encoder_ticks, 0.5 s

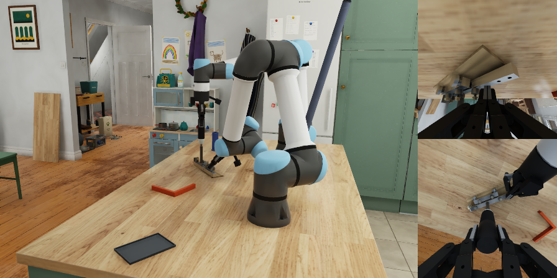R joints 31 8 97 104 90 9, 454 -34 247, 1 -1 -100, -37 93 -1, 33. L joints 48 24 136 191 118 38, 380 33 52, 65 -2 -76, 3 100 0, 0. Camera -58 1540 522, 28 -94 -21, -96 -29 1
2395,2135,3148,3234,3077,2148,33,2593,2319,3597,4218,3389,2485,0

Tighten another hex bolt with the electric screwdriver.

2402,2119,3137,3207,3076,2149,23,2593,2322,3596,4217,3388,2484,0
